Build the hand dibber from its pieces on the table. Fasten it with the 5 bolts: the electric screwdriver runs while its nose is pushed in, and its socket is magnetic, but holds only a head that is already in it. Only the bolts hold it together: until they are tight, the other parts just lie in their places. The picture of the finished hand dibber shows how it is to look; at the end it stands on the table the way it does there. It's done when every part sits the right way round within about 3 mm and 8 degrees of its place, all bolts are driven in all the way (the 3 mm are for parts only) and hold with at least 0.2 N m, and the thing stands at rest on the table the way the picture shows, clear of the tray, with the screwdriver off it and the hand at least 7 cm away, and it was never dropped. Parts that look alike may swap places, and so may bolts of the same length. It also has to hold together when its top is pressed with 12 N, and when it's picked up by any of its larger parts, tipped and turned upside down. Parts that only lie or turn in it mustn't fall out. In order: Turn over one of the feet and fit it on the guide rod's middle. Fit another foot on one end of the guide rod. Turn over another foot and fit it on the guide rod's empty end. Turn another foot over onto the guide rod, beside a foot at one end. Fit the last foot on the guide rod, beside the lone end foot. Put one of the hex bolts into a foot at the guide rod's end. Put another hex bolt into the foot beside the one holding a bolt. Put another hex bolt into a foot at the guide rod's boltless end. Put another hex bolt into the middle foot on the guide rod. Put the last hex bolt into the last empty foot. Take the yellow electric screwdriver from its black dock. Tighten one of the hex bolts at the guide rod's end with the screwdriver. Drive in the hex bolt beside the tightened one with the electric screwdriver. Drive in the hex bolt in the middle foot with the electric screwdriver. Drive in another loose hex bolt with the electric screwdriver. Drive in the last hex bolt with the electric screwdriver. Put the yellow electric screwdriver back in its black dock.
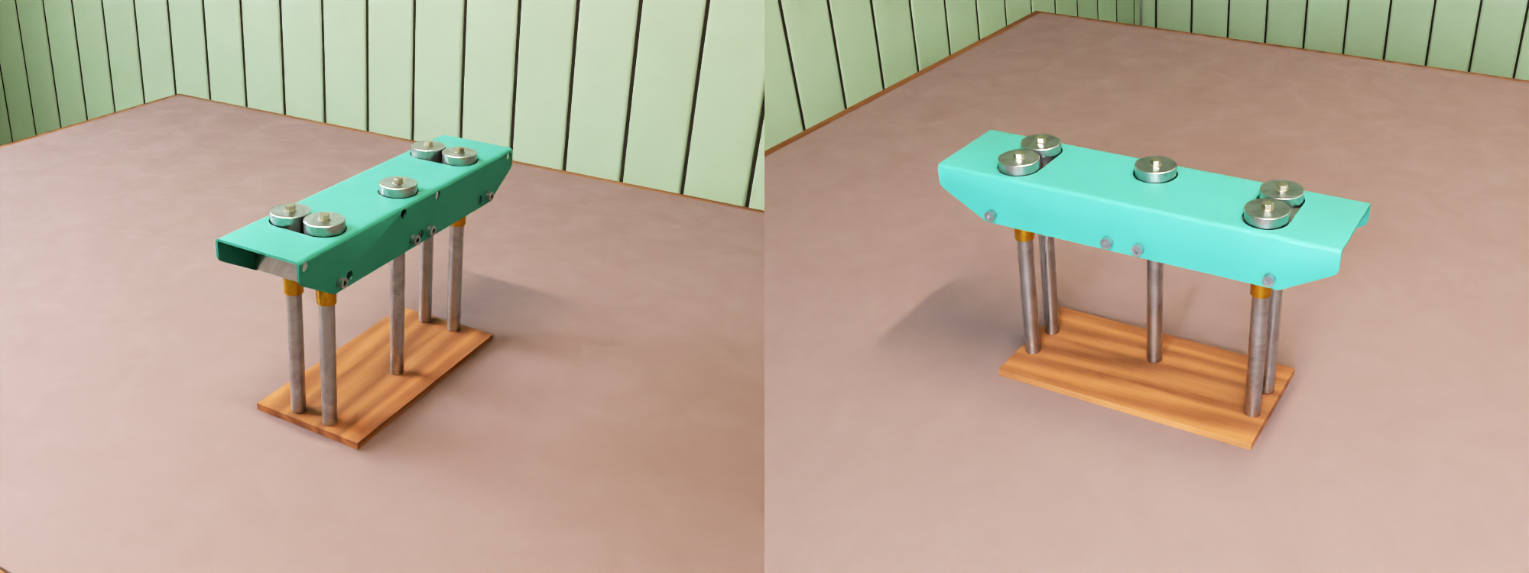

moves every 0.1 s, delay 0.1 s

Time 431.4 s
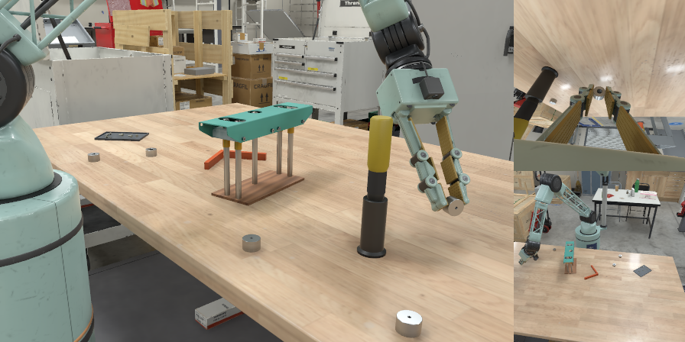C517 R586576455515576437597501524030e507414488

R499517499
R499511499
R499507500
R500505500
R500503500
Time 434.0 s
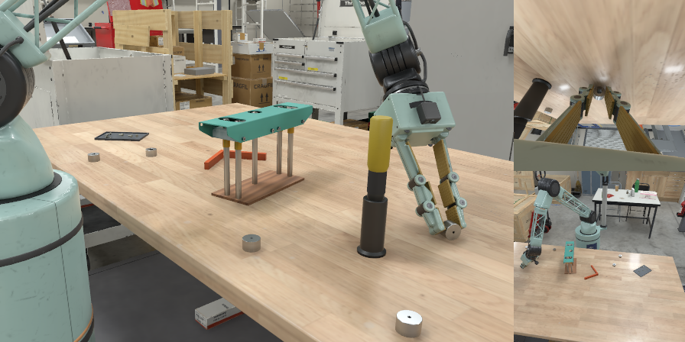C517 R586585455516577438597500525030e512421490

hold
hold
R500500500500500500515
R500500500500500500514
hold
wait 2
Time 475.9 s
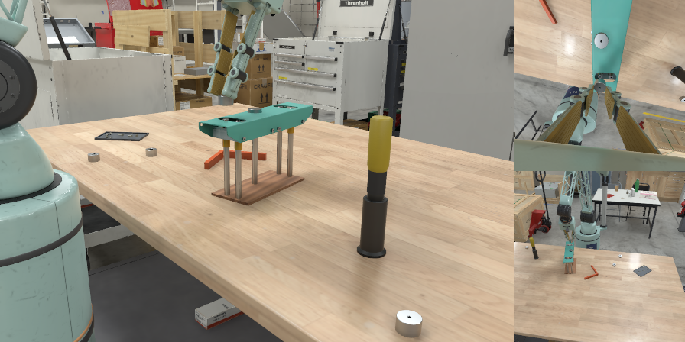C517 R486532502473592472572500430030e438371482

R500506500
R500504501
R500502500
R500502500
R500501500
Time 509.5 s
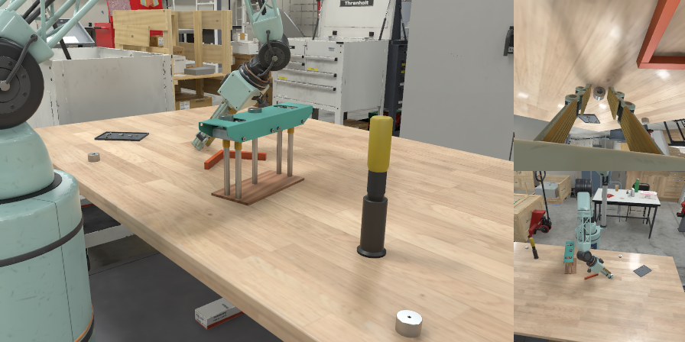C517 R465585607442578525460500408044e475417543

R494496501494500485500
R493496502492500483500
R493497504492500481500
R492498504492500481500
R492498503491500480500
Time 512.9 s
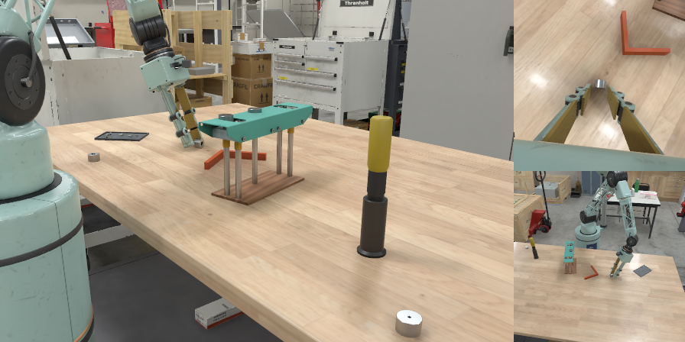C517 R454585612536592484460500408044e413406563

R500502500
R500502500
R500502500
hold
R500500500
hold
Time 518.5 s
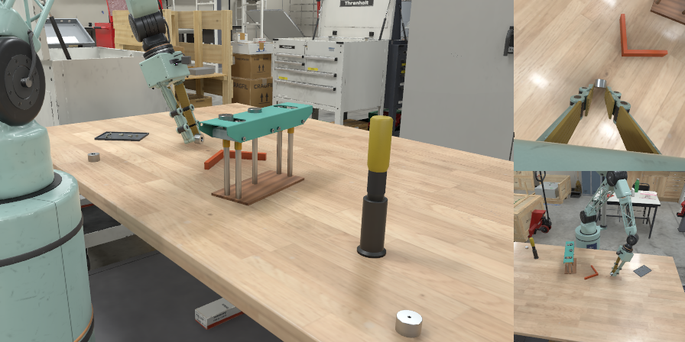C517 R454580611536592485460500408030e412405562

R512468487502501508500
R520470478505501513500
R525472473507501517500
R526474473507501518500
R527476473506501517500
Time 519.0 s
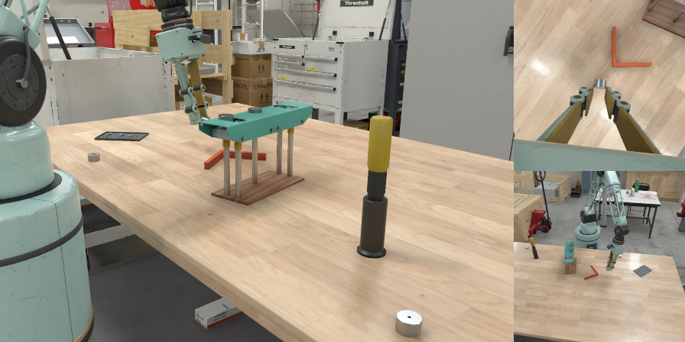C517 R462565602517598493459500409030e421391542

R527479473506501516500
R526480473506501516500
R525481474506500516500
R525481474506500516500
R526482474506501516500
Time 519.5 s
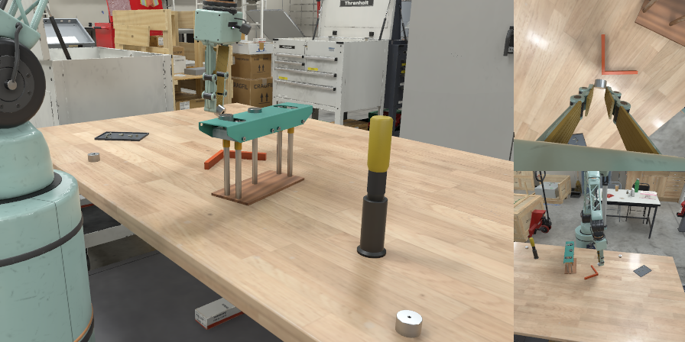C517 R475554588489599506459500409030e437383520

R526482473506501516500
R527483473506500516500
R527484473506500516500
R528485471506500517500
R528485470507500518500
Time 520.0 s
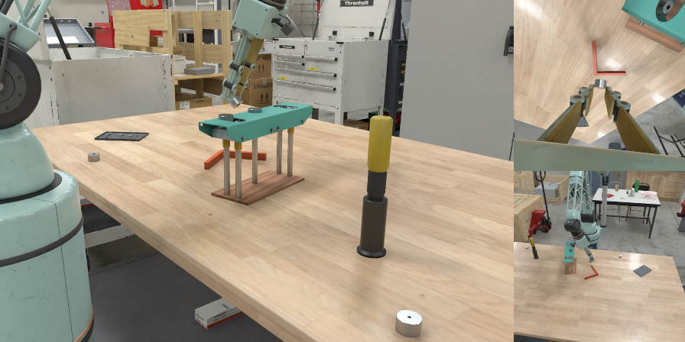C517 R489544574462591518458501409030e454383506

R529485469507500519500
R529485469507500519500
R529487470507500519500
R529489470508500519500
R529491470508500519500
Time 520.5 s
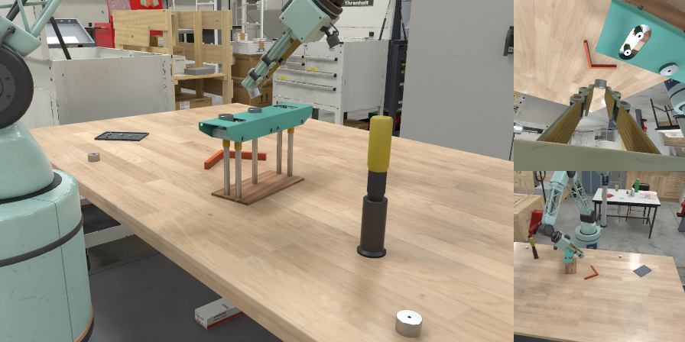C517 R504536558437571531457501410030e478392496

R529493469507500519500
R525497472507500517500
R521500477506500515500
R515502482504500512500
R511505487503499509500
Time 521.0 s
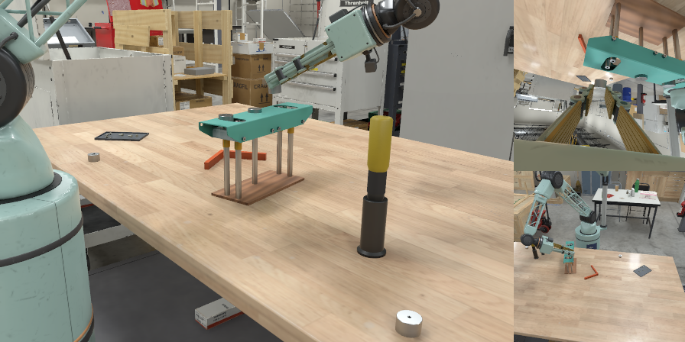C517 R517533543421547540456501410030e502409487

R506506491502499506500
R504507495501500504500
R502505497
R501504499
R500503499
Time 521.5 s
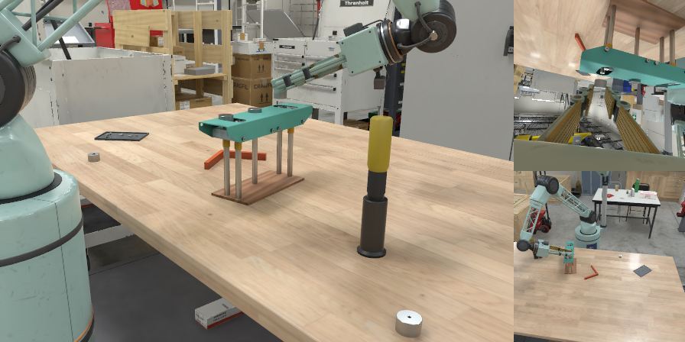C517 R520536540417539541456500410030e511417484

hold
hold
R500500500
hold
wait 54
R500502500
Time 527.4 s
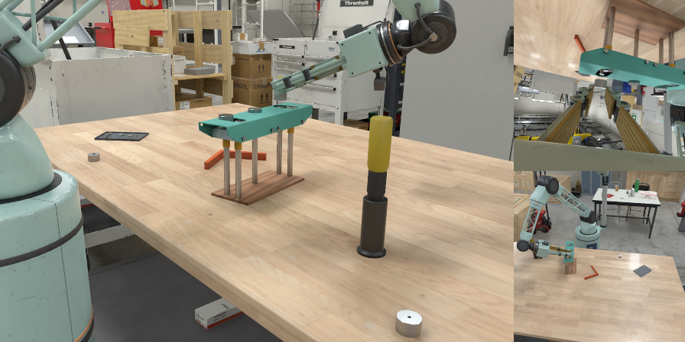C517 R520536540417539541456500410030e511417484

R500504500
R500506499501500501500
R499506499
R500505500500500500500
R500504500
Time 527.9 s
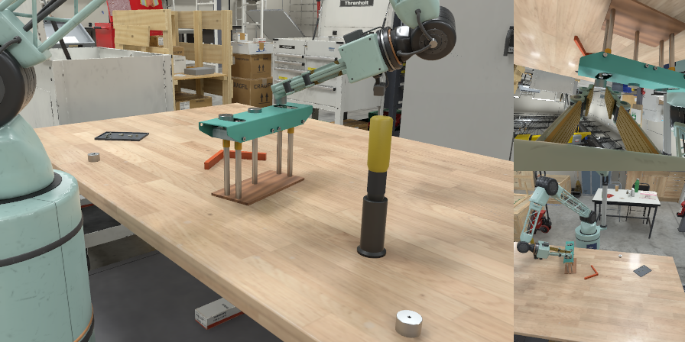C517 R519539539417538541456500410030e512419484

R500504500
R500503500
hold
R500501500
R500501500
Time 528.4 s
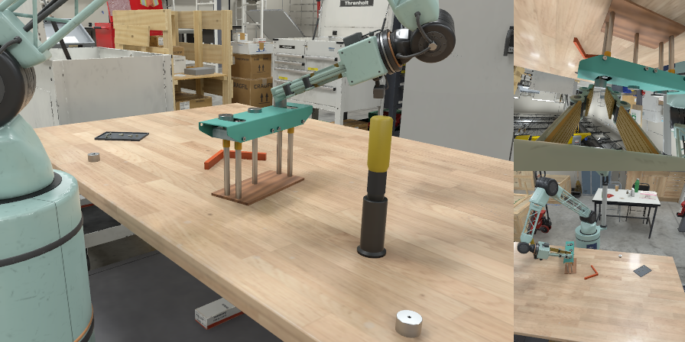C517 R519540540417539541456500410030e513420485

R500501500
R500501500
R500501500
R500502500
R500503500
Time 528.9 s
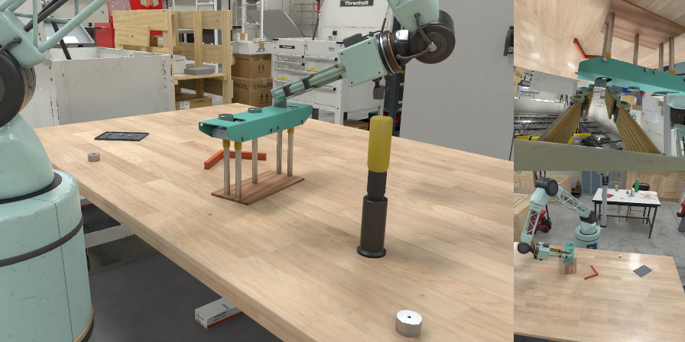C517 R519541540417539541456500410030e513420485

R500503500
R500503500
R500503500
R500503500
R500502500
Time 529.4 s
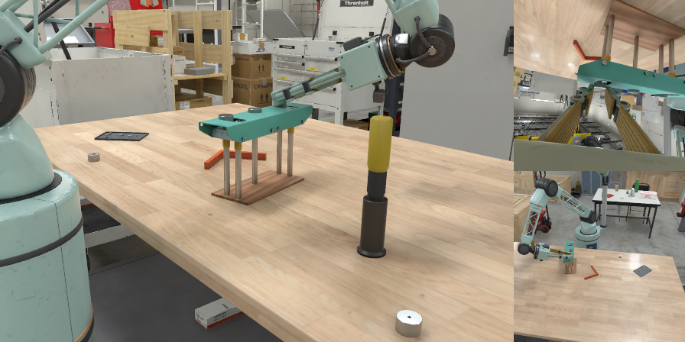C517 R520543540417539541456500410030e514421485

R500502500
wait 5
R500502500500500500515
R500502500500500500512
hold
R500501500
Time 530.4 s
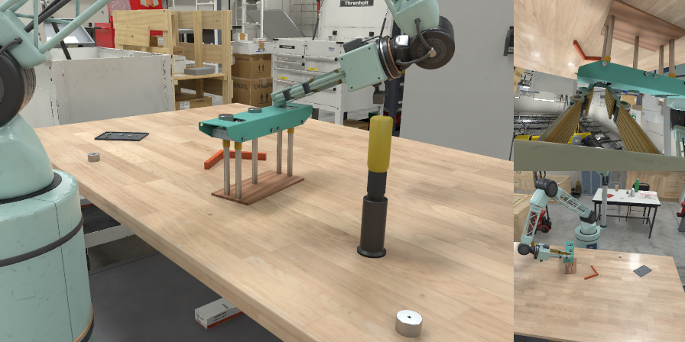C517 R520543540417538541456500410034e515422485

hold
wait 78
R500498500
R500490500
R497480501499500498514
R488471503498500495500
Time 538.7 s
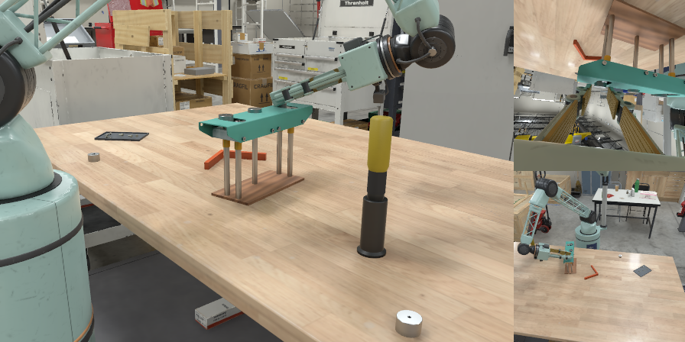C517 R520542540417538541456500410042e514421485

R478470506496500491500
R469478508494500487500
R464489509492500484500
R461497510492500483500
R460501510491500482500
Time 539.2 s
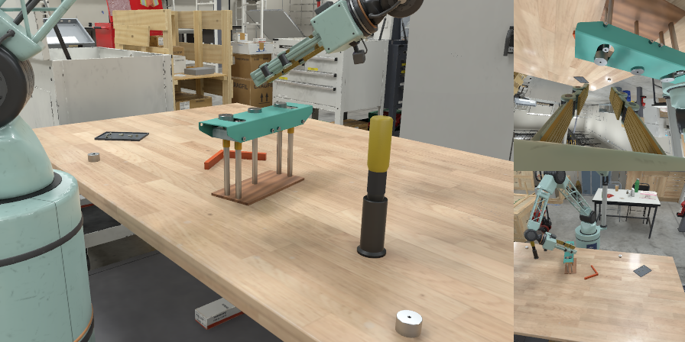C517 R507530543425555537455500410056e491399486

R459504510491500482500
R459506510491501482500
R460507511491501482500
R460507511491500482500
R461509511491500483500
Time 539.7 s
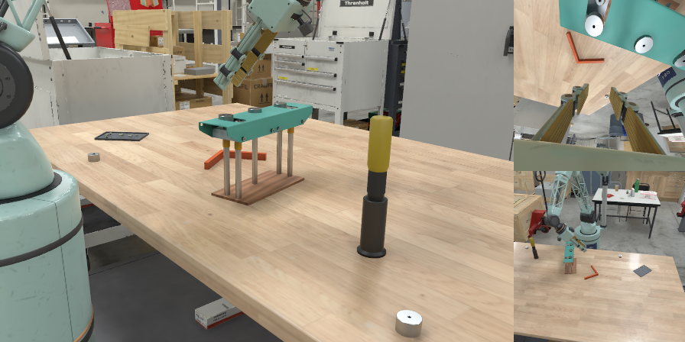C517 R486533549447580527454500411056e459380488

R463510510492500484500
R466510509493501485500
R467509509494501486500
R469510509495500487500
R470510508495500488500
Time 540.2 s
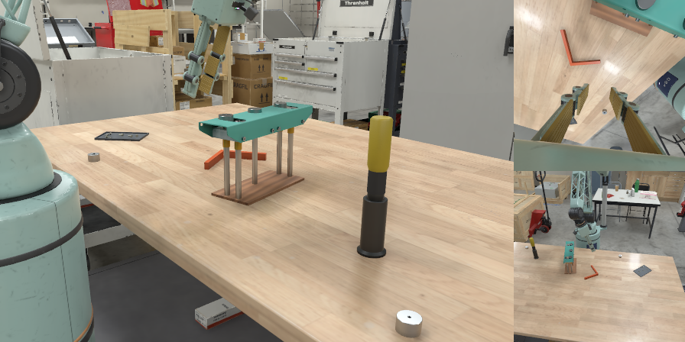C517 R466539555472595514453499412056e432371489

R472510508495501489500
R472510508495501489500
R472512507494500490500
R472511507495500490500
R473511508495500490500
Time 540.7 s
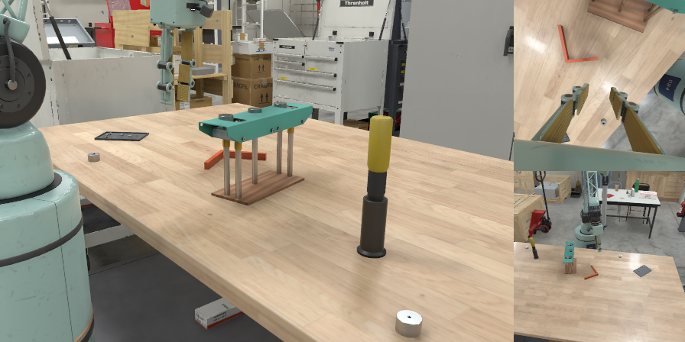C517 R451545559493600503453499412056e418369494

R472511508495501491500
R473512509495501491500
R473512508495500491500
R473512507495500490500
R473513508495501490500
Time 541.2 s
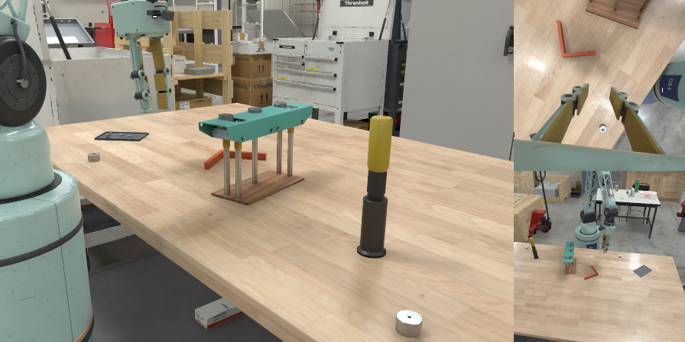C517 R437551564513599493452500412056e407370505

R471514508495501490500
R470515508494500490500
R470516508494500490500
R468517509494501489500
R467519509493501488500
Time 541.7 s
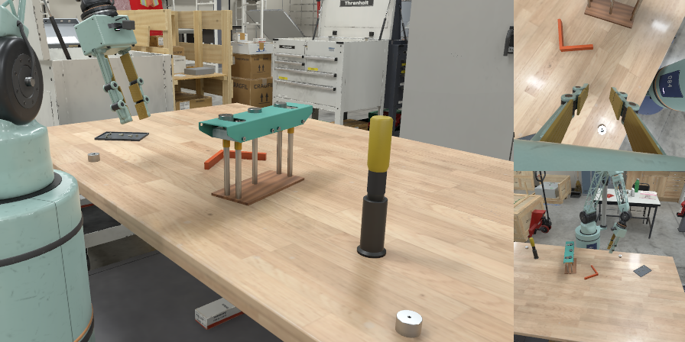C517 R422558568533593482452500412056e393378524

R465520510493501488500
R464521510492500487500
R463521510492500487500
R463524511492501487500
R466524509493501487500
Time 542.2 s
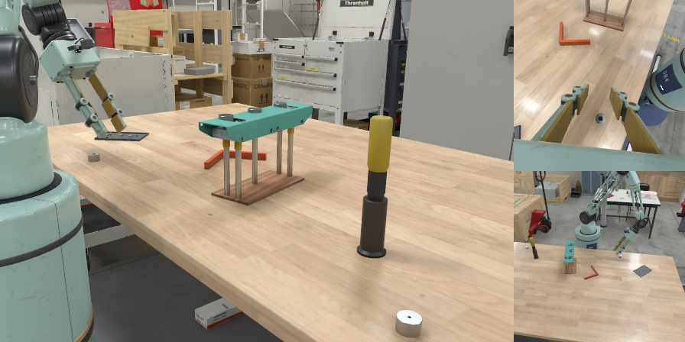C517 R403568574554579470451500413056e369395549

R472522507494500490500
R480517505495500493500
R489512503497501496500
R494508502
R498504501500500500500
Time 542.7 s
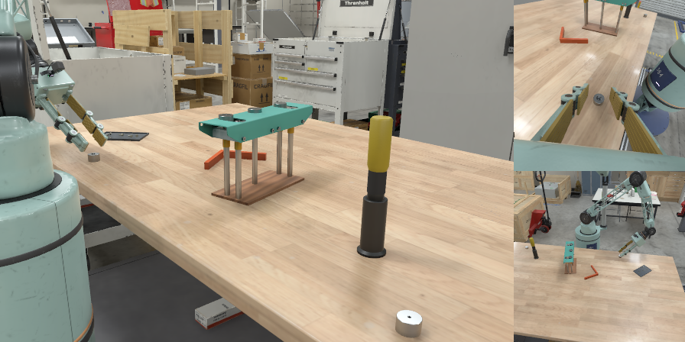C517 R390578578566564461450500414056e350415566

hold
hold
hold
hold
hold
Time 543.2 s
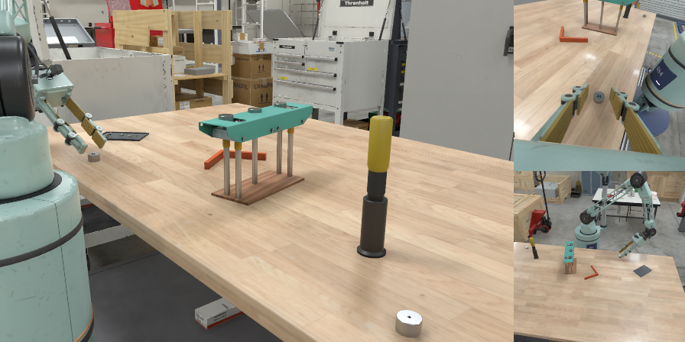C517 R389579578566564461450500414056e349416567

hold
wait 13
R500503499
R500505498
R500506499
R500505500
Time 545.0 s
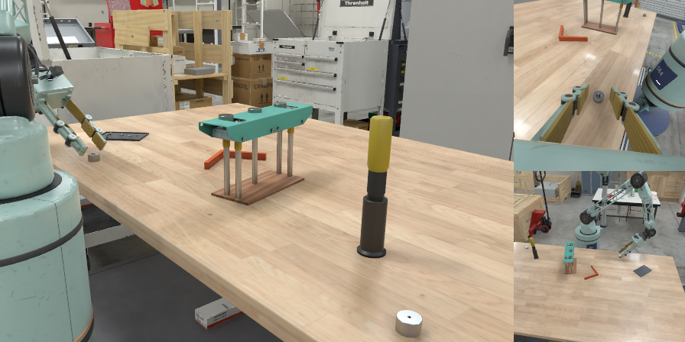C517 R390581577566564461450500414056e349417568

R500506500
R500506500
R500506500
R500505500
R500504500
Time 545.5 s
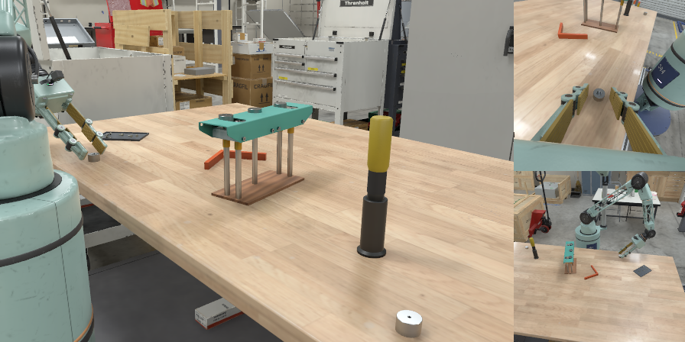C517 R390584577566564461450500414056e349419570

R500503500
R500502501
R500502501
R500502500
R500502500
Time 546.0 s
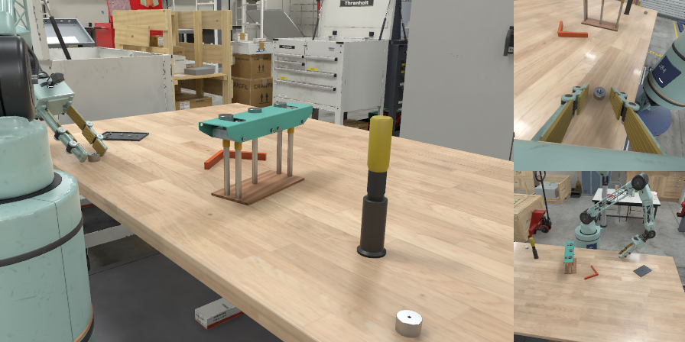C517 R390585578566564461450500414056e348421571

R500502500
hold
R500500500
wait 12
R500500500500500500460
R500500500500500500460
R500500500500500500460
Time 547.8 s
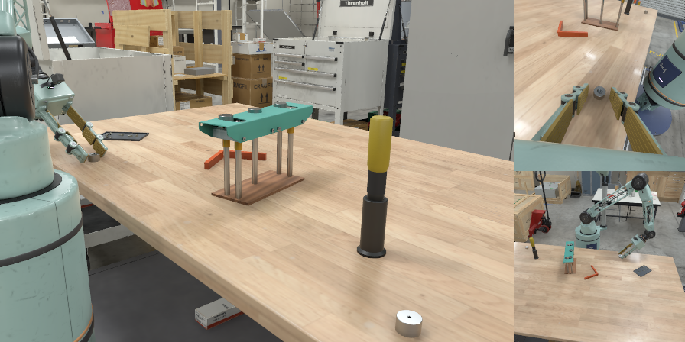C517 R390586578566564461450500414056e348421571

R500500499500500500460
R500500500500500500469
hold
hold
hold
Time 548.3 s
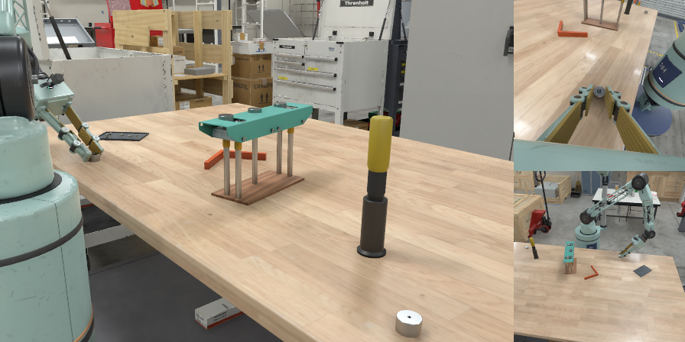C517 R389586577566564461450500414030e348421571

hold
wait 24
R501493501500500501500
R503483501501500502500
R512476504504500507500
R522476508506499512500
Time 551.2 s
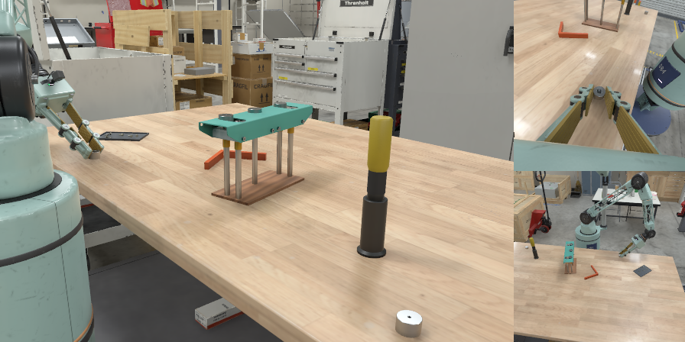C517 R390582578566565462450500414030e350418569

R530480511508499516500
R531484513509499517500
R532488514510499517500
R532491513510498516500
R532493513510498516500
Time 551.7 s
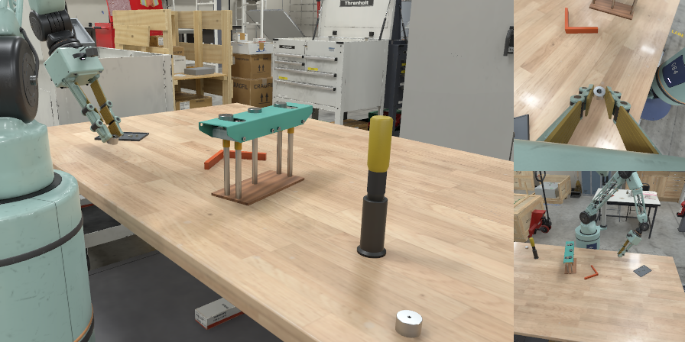C517 R404573583546585473451499413030e375396552

R531495512509498517500
R530496513509499516500
R530497512509499516500
R529498511509499515500
R528499510508499514500
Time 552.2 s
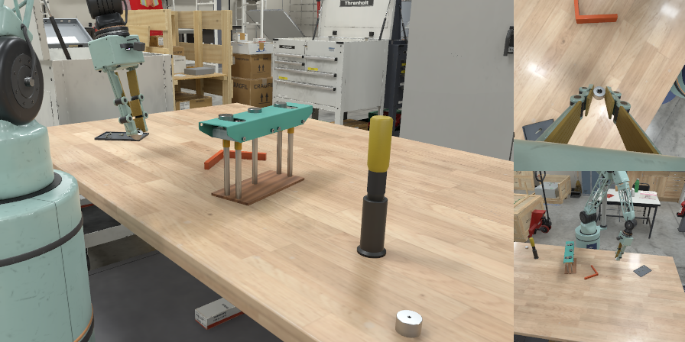C517 R421571590518598489454499411030e400386539

R526500510507499513500
R524501510507499512500
R524501510507499512500
R524502509507499513500
R525503510506499514500
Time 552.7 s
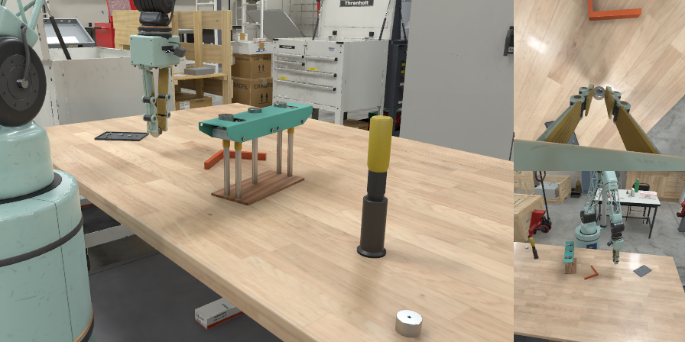C517 R434571595494600502456499410030e419386534

R526505511507499515500
R529506513508499516500
R532507514509499517500
R532509514509499519500
R531512514509499518500
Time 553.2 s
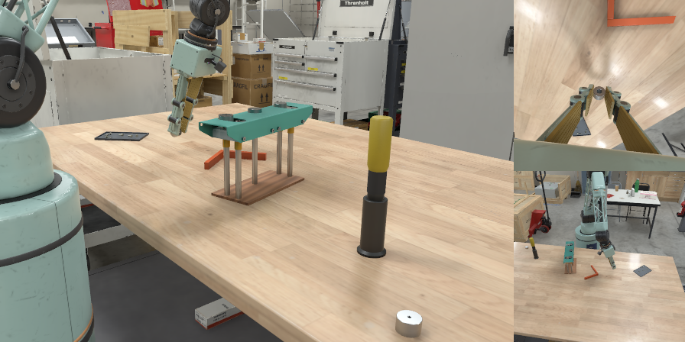C517 R449573601468594514458499409030e444394536

R528514513509499516500
R522514510507500513500
R516513506505500510500
R510511504504500507500
R505510502502500504500
